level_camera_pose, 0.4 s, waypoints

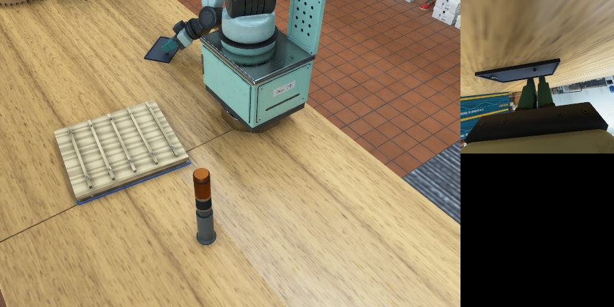R -229 874 1349, -76 62 20, -25 0 -97, 10. Camera 912, 0 73 69, 100 1 0
R443719587424562520475500403010

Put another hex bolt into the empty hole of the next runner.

R443722587
